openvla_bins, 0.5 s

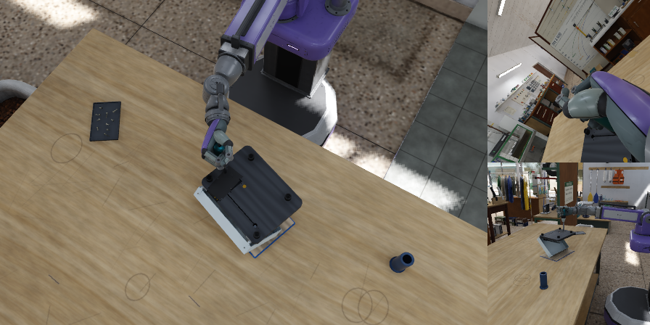R -23 10 1041, 67 67 -33, -74 64 -21, 0, tips 38 65 102, 19 32 74, 6 29 74, -8 25 71, -22 30 73. Base. Camera 1300, -2 -39 -92

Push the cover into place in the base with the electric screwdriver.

128 127 124 128 128 128 0 128 128 128 128 128 128 128 128 128 128 128 128 128 128 128 128 128 128
